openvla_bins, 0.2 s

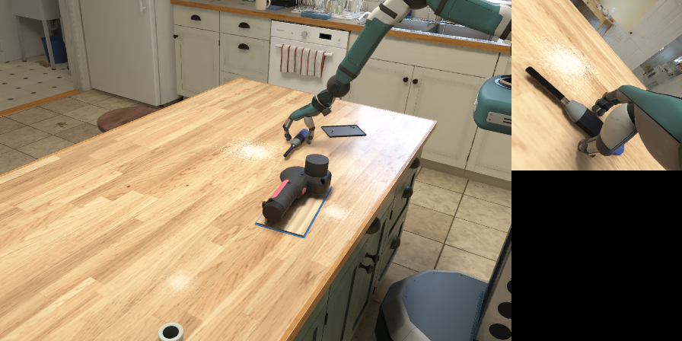R 152 -113 1561, -3 87 49, -91 -22 34, 59, tips 16 9 124, 24 83 125, 7 83 125. Base. Camera 653, 4 -88 -47

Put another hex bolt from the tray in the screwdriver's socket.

128 128 128 128 128 128 156 128 128 128 127 128 128 128 128 128 128 128 128
